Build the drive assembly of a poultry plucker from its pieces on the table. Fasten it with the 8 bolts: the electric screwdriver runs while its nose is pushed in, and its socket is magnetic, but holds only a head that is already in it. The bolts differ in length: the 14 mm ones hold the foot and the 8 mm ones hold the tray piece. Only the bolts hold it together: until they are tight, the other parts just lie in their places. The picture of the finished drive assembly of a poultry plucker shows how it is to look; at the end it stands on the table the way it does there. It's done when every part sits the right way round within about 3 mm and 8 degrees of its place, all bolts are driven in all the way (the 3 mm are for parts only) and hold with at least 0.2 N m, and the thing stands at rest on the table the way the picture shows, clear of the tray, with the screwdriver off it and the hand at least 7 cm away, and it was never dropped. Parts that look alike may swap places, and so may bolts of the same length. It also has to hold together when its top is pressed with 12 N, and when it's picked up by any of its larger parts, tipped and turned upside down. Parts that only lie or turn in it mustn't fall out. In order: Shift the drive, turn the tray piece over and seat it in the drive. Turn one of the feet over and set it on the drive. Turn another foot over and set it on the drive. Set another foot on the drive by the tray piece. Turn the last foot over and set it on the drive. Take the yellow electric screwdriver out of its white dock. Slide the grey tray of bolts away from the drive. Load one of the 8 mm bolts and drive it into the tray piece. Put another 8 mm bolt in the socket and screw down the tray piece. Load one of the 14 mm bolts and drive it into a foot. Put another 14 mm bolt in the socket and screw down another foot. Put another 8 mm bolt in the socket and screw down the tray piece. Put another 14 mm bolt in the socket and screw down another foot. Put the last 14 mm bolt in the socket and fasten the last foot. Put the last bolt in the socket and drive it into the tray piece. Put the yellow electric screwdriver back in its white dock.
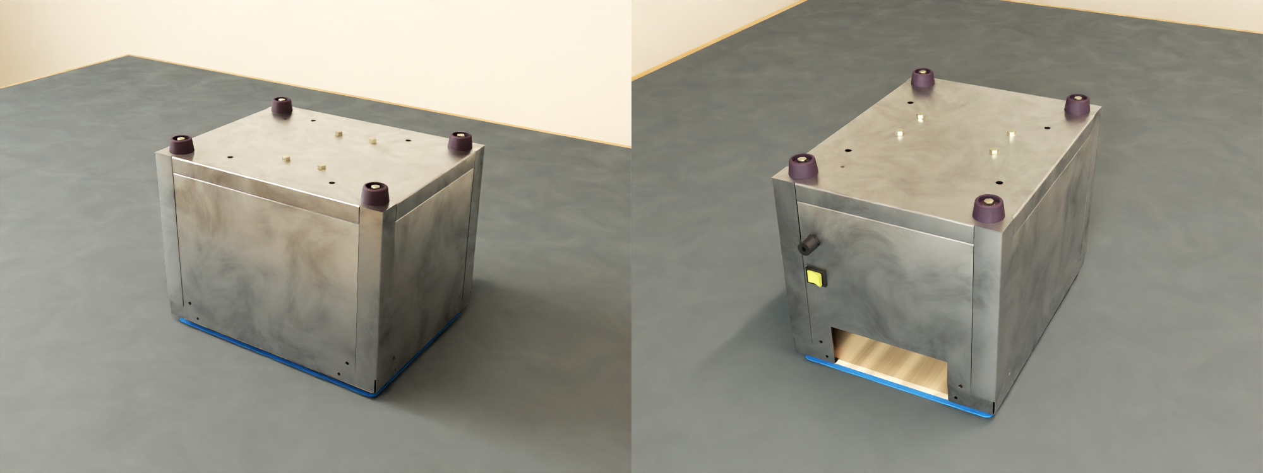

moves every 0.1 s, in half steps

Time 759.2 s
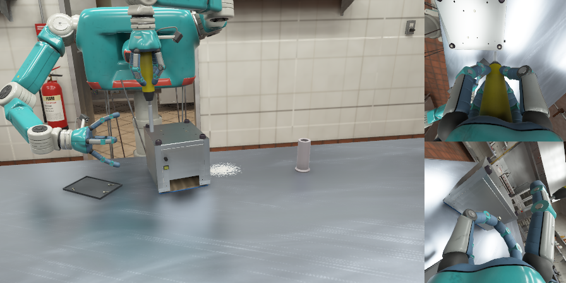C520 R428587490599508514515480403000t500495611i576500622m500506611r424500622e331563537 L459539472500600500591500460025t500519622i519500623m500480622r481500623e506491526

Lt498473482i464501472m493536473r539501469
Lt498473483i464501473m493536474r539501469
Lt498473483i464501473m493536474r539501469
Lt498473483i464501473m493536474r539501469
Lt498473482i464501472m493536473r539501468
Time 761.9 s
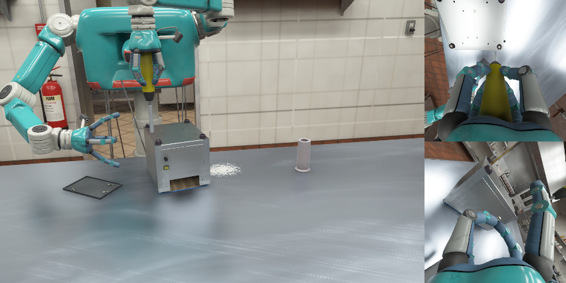C520 R428587489599508514515480403000t500495611i576500622m500506611r424500622e331563537 L459539472500600500591500460025t500519622i519500623m500480622r481500623e506491526

Lt498473483i464502473m493536474r539501469
Lt498473482i464502472m493536473r539501469
Lt498473483i464502473m493536474r539501469
Lt498473483i464502473m493536474r539501469
Lt498473483i464502473m493536474r539501469
Lt498473483i464502473m493536474r539501469
Lt498473482i464502472m493536473r539501468
Lt498473482i464502472m493536473r539501468
Lt498473483i464502473m493536474r539501469
Lt498473482i464502472m493536473r539501469
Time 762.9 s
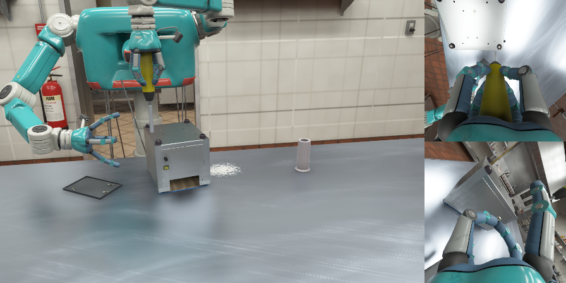C520 R428587489599508514515480403000t500495611i576500622m500506611r424500622e331563537 L459539472500600500591500460025t500519622i519500623m500480622r481500623e506491526

Lt498473483i464502473m493536474r539501469
Lt498473483i464502473m493536474r539501469
Lt498473483i464502473m493536474r539501469
Lt498473483i464502473m493536474r539501469
Lt498473483i464502473m493536474r539501469
Lt498473483i464502473m493536474r539501469
Lt498473483i464502473m493536474r539501469
Lt498473483i464502473m493536474r539501469
Lt498473483i464502473m493536474r539501469
Lt498473483i464502473m493536474r539501469
Lt498473483i464502473m493536474r539501469
Lt498473483i464502473m493536474r539501469
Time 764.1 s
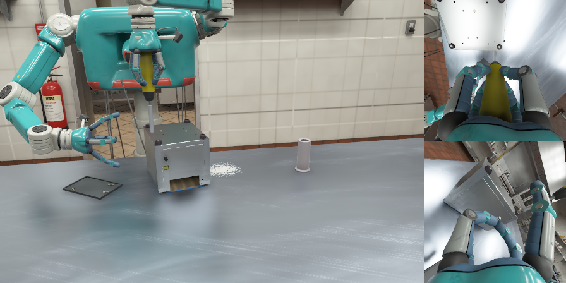C520 R428587489599508514515480403000t500495611i576500622m500506611r424500622e331563537 L459539472500600500591500460025t500519622i519500623m500480622r481500623e506491526

Lt498473483i464502473m493536474r539501469
Lt498473483i464502473m493536474r539501469
Lt498473483i464502473m493536474r539501469
Lt498473483i464502473m493536474r539501469
Lt498473483i464502473m493536474r539501469
Lt498473483i464502473m493536474r539501469
Rm500485486 Lt498473483i464502473m493536474r539501469
Rt500506495 Lt498473483i464502473m493536474r539501469
Lt498473483i464502473m493536474r539501469
Lt498473483i464502473m493536474r539501469
Lt498473483i464502473m493536474r539501469
Lt498473483i464502473m493536474r539501469
Lt498473483i464502473m493536474r539501469
L491496511500498500500t498473483i464502473m493536474r539501469
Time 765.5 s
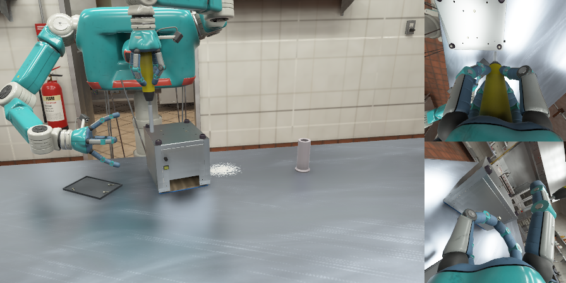C520 R428587489599508514515480403000t500495611i576500622m500506611r424500622e331563537 L459539472500600500592500460025t500519622i519500623m500480622r481500623e506491526

L482496522500496500500t498473483i464502473m493536474r539501469
L465496537500492500500t498473483i464502473m493536474r539501469
L450494551500486500500t498473483i464502473m493536474r539501469
L438496558500484500500t498473482i464502473m493536473r539501468
L433498560500484500500t498473482i464502473m493536473r539501468
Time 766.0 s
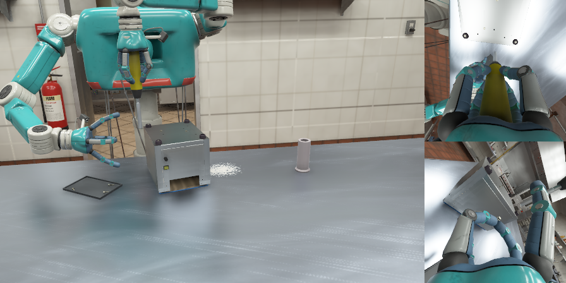C520 R428587490599508514515480403000t500495611i576500622m500506611r424500622e331563537 L449539482500600500595500468025t500519622i519500623m500480622r481500623e506490526

L432504550500488500500t498473483i464502473m493536474r539501469
L432510534500492500500t498473483i464502473m493536474r539501469
L440514517t498473483i464502473m493536474r539501469
L446516507t498473482i464502473m493536473r539501468
R501496503 L460516504t498473482i464502473m493536473r539501468
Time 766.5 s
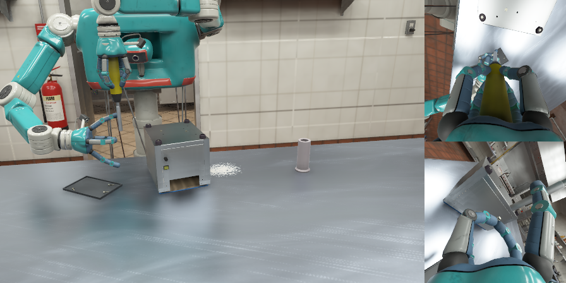C520 R428587489599508514515480403000t500495611i576500622m500506611r424500622e331563537 L432544490500600501597500475025t500519622i519500623m500480622r481500623e495492526

L473512502t498473482i464502473m493536473r539501468
L485508502t498473483i464502473m493536474r539501469
L491504504t498473483i464502473m493536474r539501469
Lt498473482i464502473m493536473r539501468
Lt498473482i464502473m493536473r540501468
Lt498473482i464502473m493536473r539501468
Lt498473483i464502473m493536474r539501469
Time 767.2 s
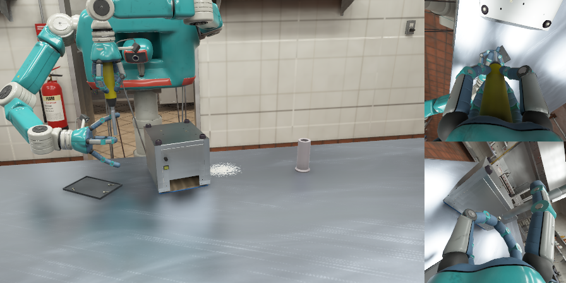C520 R428587490599508514515480403000t500495611i576500622m500506611r424500622e331563537 L428547490500600500597500475025t500519622i519500623m500480622r481500623e490493526

Lt498473482i464502473m493536473r539501469
Lt498473482i464502473m493536473r539501468
Lt498473482i464502473m493536473r540501468
Lt498473482i464502473m493536473r539501468
Lt498473482i464502473m493536473r539501469
Lt498473482i464502473m493536473r539501469
Lt498473482i464502473m493536473r539501468
Lt498473482i464502473m493536473r540501468
Lt498473482i464502473m493536473r539501468
Lt498473482i464502473m493536473r539501469
Lt498473482i464502473m493536473r539501469
Lt498473482i464502473m493536473r539501468
Lt498473482i464502473m493536473r540501468
Lt498473482i464502473m493536473r539501468
Lt498473482i464502473m493536473r539501469
Lt498473482i464502473m493536473r539501469
Lt498473482i464502473m493536473r539501468
Lt498473482i464502473m493536473r540501468
Lt498473482i464502473m493536473r539501468
Lt498473482i464502473m493536474r539501469
Lt498473482i464502473m493536473r539501469
Lt498473482i464502473m493536473r539501468
Lt498473482i464502473m493536473r540501468
Lt498473482i464502473m493536473r539501468
Lt498473482i464502473m493536474r539501469
Lt498473482i464502473m493536474r539501469
Lt498473482i464502473m493536473r539501468
Lt498473482i464502473m493536473r540501468
Lt498473482i464502473m493536473r539501468
Lt498473482i464502473m493536473r539501468
Lt498473482i464502473m493536473r539501468
Rt500506496 Lt498473482i464502473m493536473r539501468
Lt498473482i464502473m493536473r539501468
Lt498473482i464502473m493536473r539501468
Lt498473482i464502473m493536473r539501468
Lt498473482i464502473m493536473r539501468
Lt498473482i464502473m493536473r539501468
Lt498473482i464502473m493536473r539501468
Lt498473482i464502473m493536473r539501468
Lt498473482i464502473m493536473r539501468
Lt498473482i464502473m493536473r539501468
Lt498473482i464502473m493536473r539502468
Lt498473482i464502473m493536473r539502468
Lt498473482i465502473m493536473r539502468
Lt498473482i465502473m493536473r539502468
L498496503t498473482i465502473m493536473r539502468
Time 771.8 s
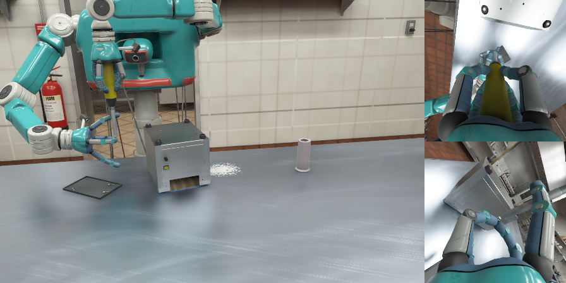C520 R428587490599508514515480403000t500495611i576500622m500506611r424500622e331563537 L428547490500600500597500475025t500519622i519500623m500480622r481500623e490493526

L498502503t498473482i464502473m493536473r539502468
L500508504t498473482i464502473m493536473r539502468
L500508504t498473482i465502473m493536473r539502468
L499502502t498473482i465502473m493536473r539502468
L499500502t498473482i465502473m493536473r539502469
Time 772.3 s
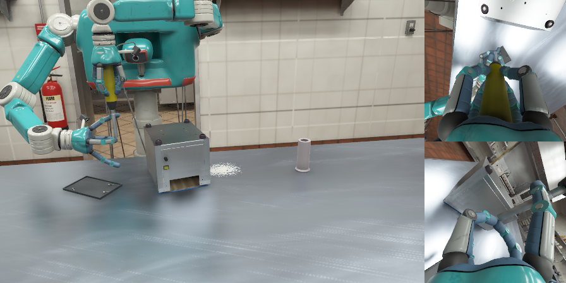C520 R428587490599508514515480403000t500495611i576500622m500504610r424500622e331563537 L428549490500600500597500475025t500519622i519500623m500480622r481500623e490495526

Rt500509493m500489492 L499500502t498473482i465502473m493536473r539502469
Lt498473482i465502473m493536473r539502468
Lt498473482i464502473m493536473r540501467
L499496502t498473482i464502473m493536473r540501467
Rm500488491 Lt498473482i464502473m493536474r540502468
Lt498473482i464502473m493536473r540502468
Lt498473482i464502473m493536474r540502468
Lt498473482i464502473m493536473r540502467
Lt498473482i464502473m493536473r540502467
Lt498473482i464502473m493536473r540502468
Lt498473482i464502473m493536473r540502468
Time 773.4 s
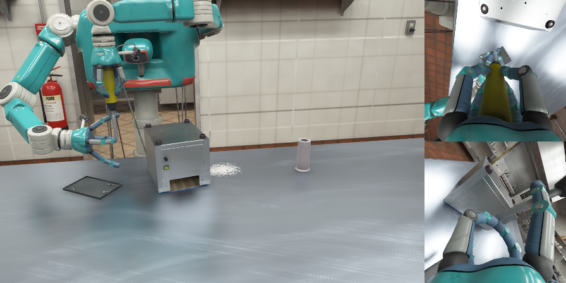C520 R428587490599508514515480403000t500497610i576500622m500504610r424500622e331563537 L428550490501600501597499475025t500519622i519500623m500480622r481500623e490495526

Lt498473483i464502474m493536474r540502468
Lt498473482i464502473m493536473r540502467
Lt498473482i464502473m493536473r540502467
Lt498473482i464502473m493536473r540502467
Lt498473482i464502473m493536474r540502468
Lt498473482i464502473m493536473r540502468
Lt498473483i464502474m493536474r540502468
Lt498473482i464502473m493536473r540502467
Lt498473482i464502473m493536473r540502467
Lt498473482i464502473m493536473r540502467
Lt498473482i464502473m493536474r540502468
Lt498473483i464502473m493536474r540502468
Lt498473483i464502474m493536474r540502468
Lt498473482i464502473m493536473r540502467
Lt498473482i464502473m493536473r540502467
Lt498473482i464502473m493536474r540502468
Lt498473482i464502473m493536474r540502468
Lt498473483i464502474m493536474r540502468
Lt498473482i464502473m493536473r540502467
Lt498473482i464502473m493536473r540502467
Lt498473482i464502473m493536474r540502468
Lt498473482i464502473m493536474r540502468
Lt498473482i464502473m493536474r540502468
Lt498473482i464502473m493536473r540502467
Lt498473482i464502473m493536473r540502467
Lt498473482i464502473m493536474r540502468
Lt498473482i464502473m493536474r540502468
Lt498473482i464502473m493536474r540502468
Lt498473482i464502473m493536473r540502467
Lt498473482i464502473m493536473r540502467
Lt498473482i464502473m493536474r540502468
Lt498473482i464502473m493536474r540502468
Lt498473482i464502473m493536474r540502468
Lt498473482i464502473m493536473r540502467
Lt498473482i464502473m493536473r540502467
Lt498473482i464502473m493536474r540502468
Lt498473482i464502473m493536474r540502468
Rt500505495i504500498m500491493r496500498 Lt498473482i464502473m493536474r540502468
Rt500500498i512500494m500498497r488500493 Lt498473482i464502473m493536473r540502467
Rt500495500i515500491m500504500 Lt498473482i464502473m493536473r540502467
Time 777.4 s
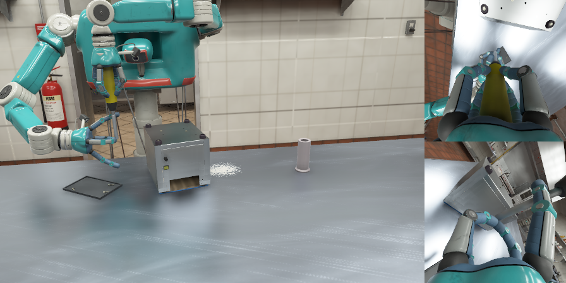C520 R428587490599508514515480403000t500496610i580500620m500504610r421500620e331563537 L428550490501600501597500475025t500519622i519500623m500480622r481500623e490495526

Rt500495501i515500490m500506501r486500491 Lt498473482i464502473m493536474r540502468
Rt500496501i509500493r488500491 L501496503499500502500t498473482i464502473m493536474r539502468
Ri507500494m500505502 Lt498473482i464502473m493536473r539502468
R495496501i503500497 L501494503t498473482i464502473m493536474r539502468
R486494501t500497500i503500497m500505501 L503490502t498473482i464502473m493536474r540502468
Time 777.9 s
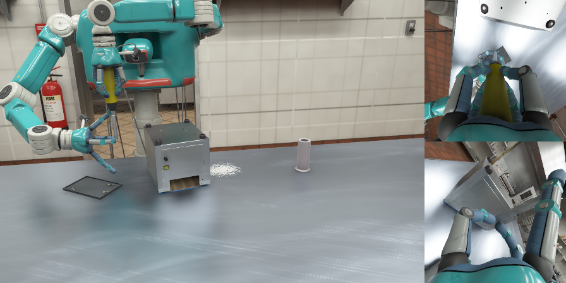C520 R428587490599507514515480403006t500491611i594500611m500510611r405500609e331563537 L428550490500600501597500475025t500519622i519500623m500480622r481500623e491495525

R475500494493498507500t500492500i503500497m500508501 L516478505t498473482i464502473m493536473r540502468
R472504488484496518500t500493500i503500497m500506500 L529464506t498473482i464502473m493536473r539502468
R480512479469492535500i503500497 L550454502t498473482i464502473m493536473r539502468
R490520470454488549500e488434446 L567450501t498473482i464502473m493536473r539502468
R499528464445480560500 L582458501t498473482i464502473m493536474r540502468
